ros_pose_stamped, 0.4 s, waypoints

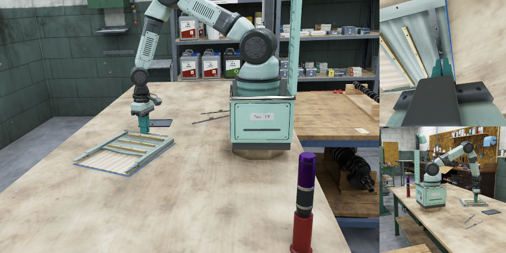R 449 -73 814, 0 0 -100, -35 -94 0, 7. Camera 81 1213 1284, 13 -93 -33, -99 -12 -5
pose: {position: {x: 0.4493, y: -0.0731, z: 0.8136}, orientation: {x: 0.984, y: -0.178, z: 0.000, w: 0.002}}
gripper: {position: 0.0068}

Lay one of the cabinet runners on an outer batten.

pose: {position: {x: 0.4473, y: -0.0734, z: 0.8076}, orientation: {x: 0.984, y: -0.176, z: 0.004, w: 0.001}}
gripper: {position: 0.0046}
